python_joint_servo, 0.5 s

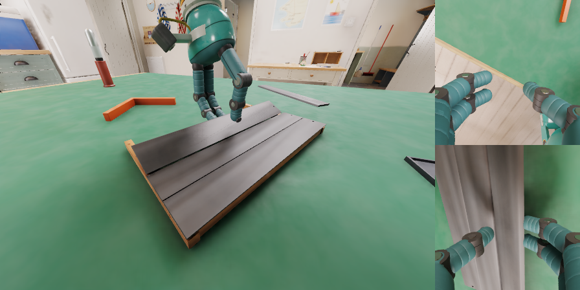R joints 123 34 -90 89 112 -93 39, 424 -17 44, -28 -24 -93, 71 60 -37, 30, tips 0 -24 145, 12 23 146, -12 23 147. L joints 113 109 -57 111 -66 107 -54, 400 400 258, 0 0 -100, 3 -100 0, 34, tips 0 26 145, 12 -25 147, -12 -25 147. Torso joints 355. Base. Camera 181 -1 136, 84 -1 -54, -1 -100 0
right.servo_j([2.150, 0.588, -1.579, 1.560, 1.947, -1.620, 0.679])
right.gripper.move(0.030)
right.move_thumb(0.000, -0.024, 0.145)
right.move_index(0.012, 0.023, 0.146)
right.move_middle(-0.012, 0.023, 0.147)
left.servo_j([1.974, 1.909, -1.003, 1.938, -1.144, 1.873, -0.939])
left.gripper.move(0.034)
left.move_thumb(0.000, 0.026, 0.145)
left.move_index(0.012, -0.025, 0.147)
left.move_middle(-0.012, -0.025, 0.147)
torso.move(0.355)
base.move(0.000, 0.000, 0.000)

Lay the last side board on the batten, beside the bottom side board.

right.servo_j([2.152, 0.620, -1.576, 1.625, 1.919, -1.583, 0.714])
right.gripper.move(0.037)
right.move_thumb(0.000, -0.027, 0.145)
right.move_index(0.012, 0.026, 0.146)
right.move_middle(-0.012, 0.026, 0.147)
left.move_index(0.012, -0.025, 0.146)
